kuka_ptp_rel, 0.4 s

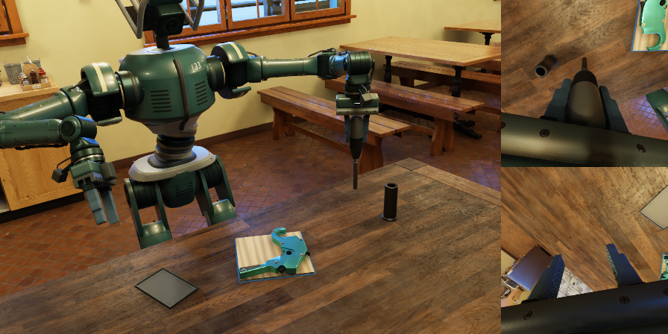R joints 70 78 -68 124 -118 70 -13, 477 -328 280, 57 1 -82, -72 47 -50, 58. L joints 86 63 -75 91 89 -102 -11, 476 374 296, 0 0 -100, -63 -78 0, 36. Torso joints 437. Base. Camera 1383 -444 740, -81 43 -39, 49 87 -7

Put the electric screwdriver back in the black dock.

R: PTP_REL {A1 -0.01, A2 0.03, A3 0.03, A4 0.06, A5 -0.01, A6 0.02, A7 0.03}
L: PTP_REL {A1 0.26, A2 1.84, A3 0.96, A4 -9.15, A5 -1.75, A6 -0.63, A7 -20.57}
L: GRIP(0.4)
